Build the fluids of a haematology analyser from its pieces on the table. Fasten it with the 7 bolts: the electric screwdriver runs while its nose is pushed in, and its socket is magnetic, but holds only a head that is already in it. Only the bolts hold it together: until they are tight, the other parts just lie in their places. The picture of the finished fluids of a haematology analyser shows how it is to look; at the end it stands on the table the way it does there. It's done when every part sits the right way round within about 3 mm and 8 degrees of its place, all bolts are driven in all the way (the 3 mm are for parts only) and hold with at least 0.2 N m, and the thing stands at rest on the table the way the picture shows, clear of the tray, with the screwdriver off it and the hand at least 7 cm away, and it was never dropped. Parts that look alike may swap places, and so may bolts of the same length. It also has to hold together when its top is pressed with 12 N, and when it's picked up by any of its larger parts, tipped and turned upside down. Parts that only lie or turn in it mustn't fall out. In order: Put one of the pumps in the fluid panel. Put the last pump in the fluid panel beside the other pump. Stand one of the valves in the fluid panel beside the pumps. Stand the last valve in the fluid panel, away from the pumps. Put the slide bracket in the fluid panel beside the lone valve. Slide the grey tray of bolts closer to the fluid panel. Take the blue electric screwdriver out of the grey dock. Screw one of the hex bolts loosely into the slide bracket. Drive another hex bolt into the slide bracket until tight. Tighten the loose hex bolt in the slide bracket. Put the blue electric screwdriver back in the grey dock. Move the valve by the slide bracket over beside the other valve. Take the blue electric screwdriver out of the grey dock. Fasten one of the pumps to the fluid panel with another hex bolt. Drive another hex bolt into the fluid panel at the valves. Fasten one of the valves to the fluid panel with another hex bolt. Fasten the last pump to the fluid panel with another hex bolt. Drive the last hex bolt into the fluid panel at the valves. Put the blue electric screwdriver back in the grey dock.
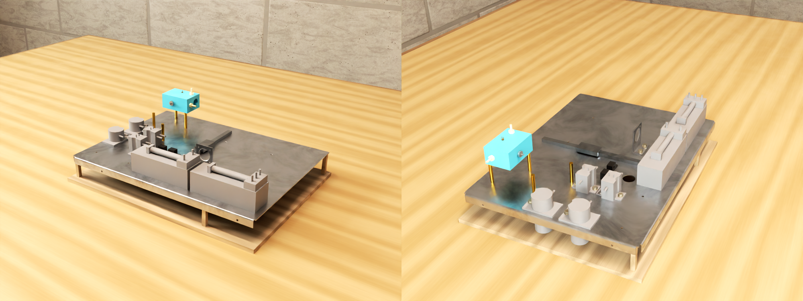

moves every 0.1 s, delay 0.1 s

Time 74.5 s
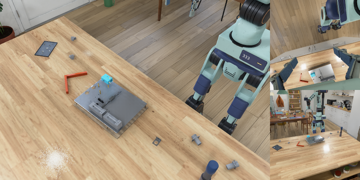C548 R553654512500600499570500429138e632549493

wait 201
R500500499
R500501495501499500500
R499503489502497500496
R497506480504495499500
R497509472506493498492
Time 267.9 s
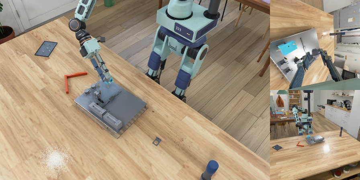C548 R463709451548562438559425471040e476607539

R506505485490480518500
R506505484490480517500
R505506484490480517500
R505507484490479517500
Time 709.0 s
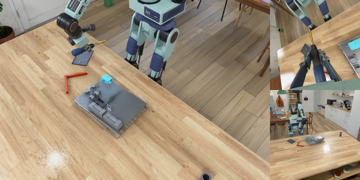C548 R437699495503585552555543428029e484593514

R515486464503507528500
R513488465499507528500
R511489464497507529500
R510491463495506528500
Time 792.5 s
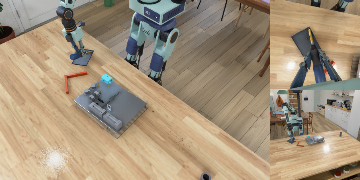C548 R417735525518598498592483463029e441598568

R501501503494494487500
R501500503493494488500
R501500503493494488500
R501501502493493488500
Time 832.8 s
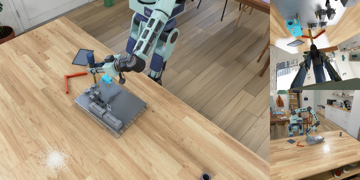C548 R446707465423549541454501411029e537621497

hold
hold
hold
hold
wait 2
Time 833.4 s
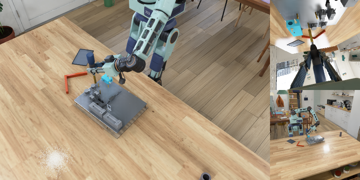C548 R446707465423549541454501411029e537621497

hold
hold
hold
hold
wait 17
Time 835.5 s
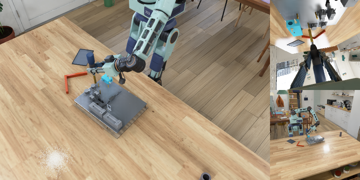C548 R446707465423549541454501411029e537621497

hold
hold
hold
hold
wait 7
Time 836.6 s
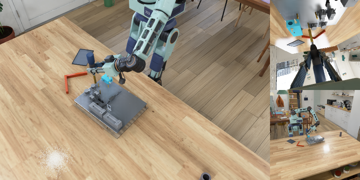C548 R446707465423549541454501411029e537621497

hold
hold
hold
hold
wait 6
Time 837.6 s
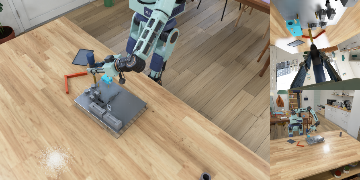C548 R446707465423549541454501411029e537621497

hold
hold
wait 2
R500500500
R501501499
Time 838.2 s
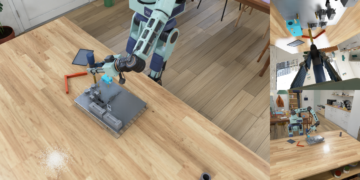C548 R446707465423549541454501411029e537621497

R500503497
R499503497
R499503498
R499503498
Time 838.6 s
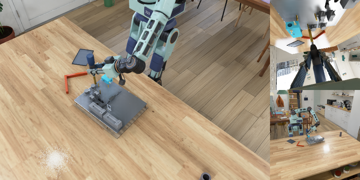C548 R446708464423549541454501411029e537623496

R499502498
R500501499
hold
R501499501
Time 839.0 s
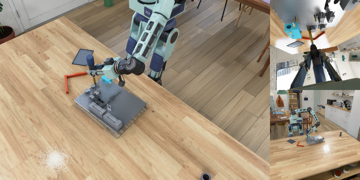C548 R446709463423549541454501411029e536624496

hold
R500499501
R499499501
hold
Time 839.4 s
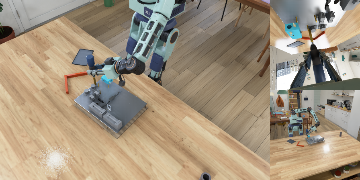C548 R446709463423549541454501411029e536624496

R499499500
R500500499
R500500499
hold
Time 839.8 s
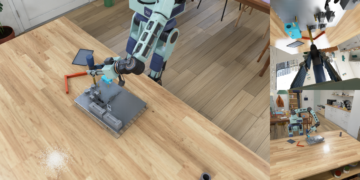C548 R446709463423549541454501411029e536624496

R501500500
R501501500
R500502500
hold
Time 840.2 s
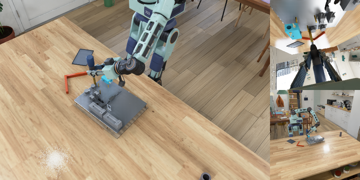C548 R446710463423549541454501411029e536624496

R500501500
R500502501
hold
R500499500
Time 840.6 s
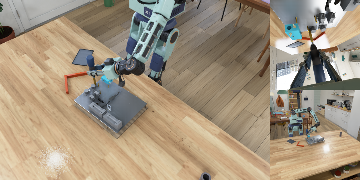C548 R446710463423549541454501411029e536624496

hold
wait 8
R500500500
R500501499
R500501498
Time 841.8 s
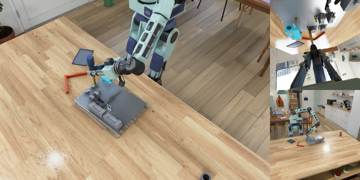C548 R446710463423549541454501411029e536625496

R501501498
R501501499
R501501501
hold
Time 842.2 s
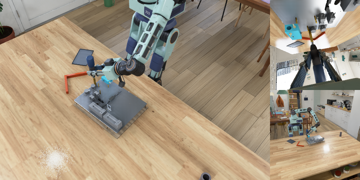C548 R446710463423548541454502411029e536625496

R499501502499500500500
R497501501
hold
R497501500
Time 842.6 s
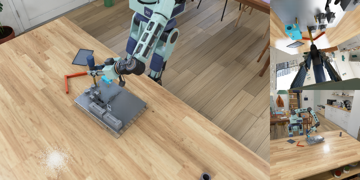C548 R446710463423549541454501411029e536624496

R498501499
R499501499
R500501499
R501501499
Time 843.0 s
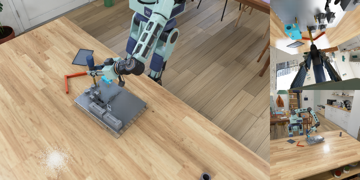C548 R446710463423549541454502411029e536625496

R501501499
R501501500
hold
R500501501
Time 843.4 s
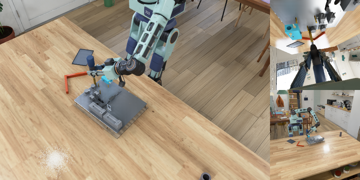C548 R446710463423548541454501411029e537625496

R499501501
hold
R499501500
hold
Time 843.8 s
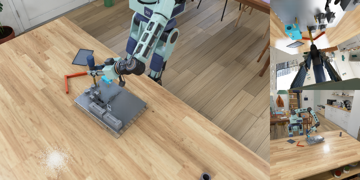C548 R446710463423549541454501411029e536625496

hold
R500501500
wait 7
R500502500
R500504500
R500505500
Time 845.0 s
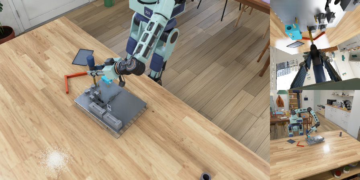C548 R446710463423548541454501411029e536625496

R499506500
R499506500
hold
hold
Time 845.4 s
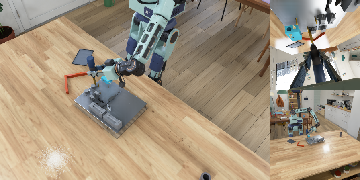C548 R446711463423548541454501411029e536626496

hold
hold
hold
hold
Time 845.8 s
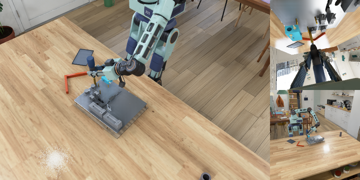C548 R446711463423548541454501411029e536626496

hold
hold
hold
R499504500
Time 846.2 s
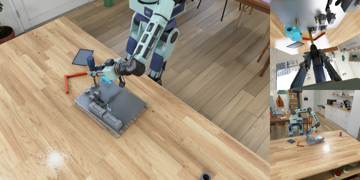C548 R446711463423548541454501411029e536626496

hold
R500505500
hold
hold
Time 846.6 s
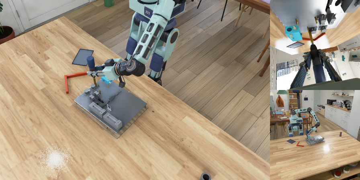C548 R446711463423548541454501411029e536626496

hold
hold
R499504499
hold
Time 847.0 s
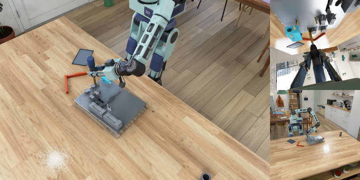C548 R446711463422548541454501411029e536626496

hold
R500505500
hold
hold
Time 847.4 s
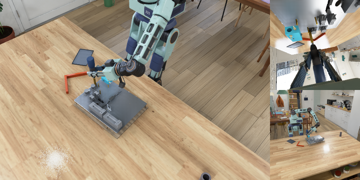C548 R446712463423548541454501411029e536626496

hold
hold
hold
hold
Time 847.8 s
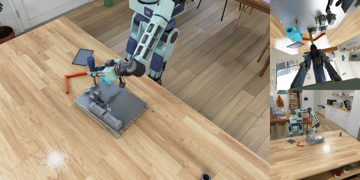C548 R446712463422548541454501411029e536627496

hold
hold
hold
hold
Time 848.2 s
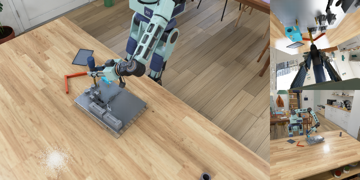C548 R446712463423548541454501411029e536626496

hold
hold
hold
hold
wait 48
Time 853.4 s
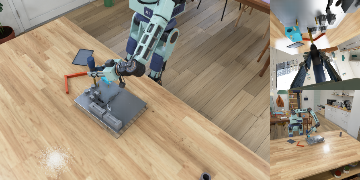C548 R446712463422548541454501411029e536627496

hold
hold
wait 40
R500501500
R499498499
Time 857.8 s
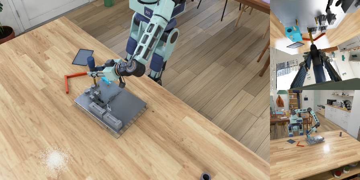C548 R446712463422548541454501411029e536627496

R499493499
R500488500
R500478500
R500472501
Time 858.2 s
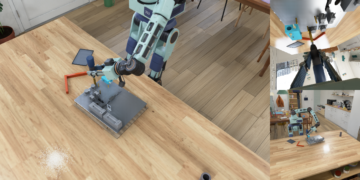C548 R446709463423548541454501411029e537624496

R499468501
R500464501
R500465500
R500470500
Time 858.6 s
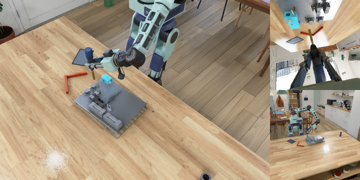C548 R446694463423549540454500411029e538612500

R499477500
R499485500
R500493500
hold
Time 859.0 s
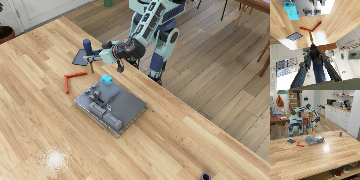C548 R445685463423549541454501411029e538608501

hold
hold
R500499500
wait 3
B498500500
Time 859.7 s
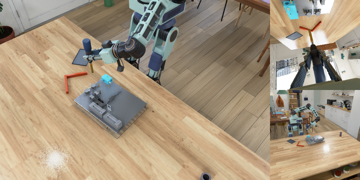C548 R446685463423549541454501411029e538608501

B488500500
B474500500
B460501501
R502498501 B449501501
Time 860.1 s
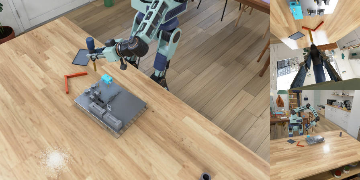C548 R453685470423549541454501411029e545608508

B444501501
B442501501
B445501501
B453500500
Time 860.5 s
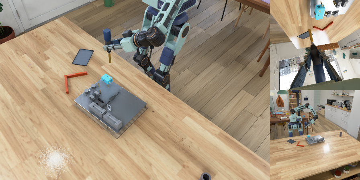C548 R472685487422549540454501411029e564608525

B467500500
B481500500
hold
hold
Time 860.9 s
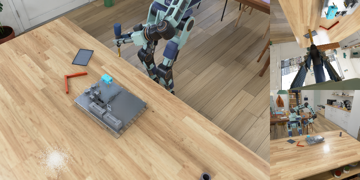C548 R479685494422549540454500411029e571608532

hold
hold
hold
hold
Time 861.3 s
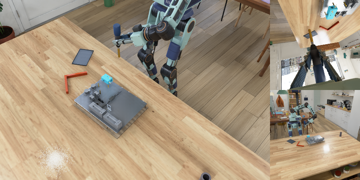C548 R478685494423549540454501411029e571608532

hold
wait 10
R500500501501500499500
R499500502502499498500
R498501503504498496500
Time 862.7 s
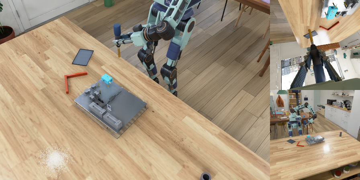C548 R478685494423549541454502411029e570608532

R498503505508496492500
R497506506512494488500
R496508508514492484500
R495508511516491481500
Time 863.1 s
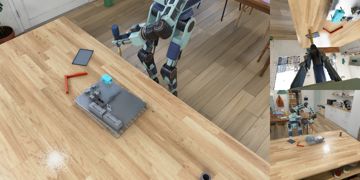C548 R477687496427554542463521410029e564604532

R495509512516490480500
R494510512516488479500
R494510511515487479500
R494509511513487479500
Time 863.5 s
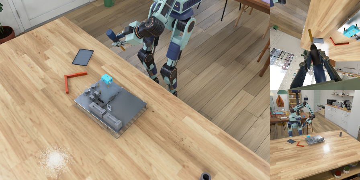C548 R475692501438564545490551414029e554599533

R495510511512486479500
R495511512512484479500
R495511513511484479500
R495511512509484479500
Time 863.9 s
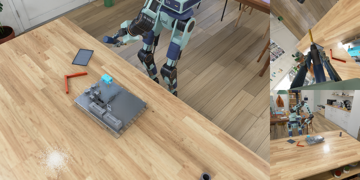C548 R472697506449573546527564428029e543595536

R494511512508482479500
R494510512508481479500
R495509512507481480500
R494510513505480480500
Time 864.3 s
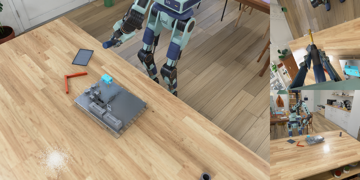C548 R470702511462582543564557448029e531591541

R493511513504479480500
R493511514503479481500
R493511513502478482500
R494510513501477483500
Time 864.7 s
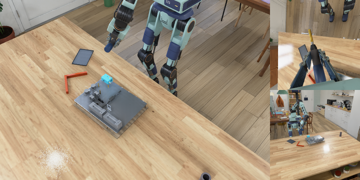C548 R467707517474589538590537476029e520588548

R494510514500477484500
R494511513499476484500
R494511513498475485500
R494512514497474486500
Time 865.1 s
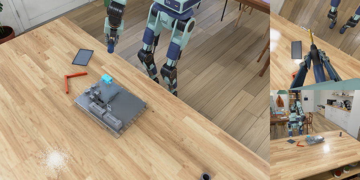C548 R464712523484594530598513512029e509585556

R493511513496475487500
R493511513496474489500
R493511514496474490500
R494511514495473491500
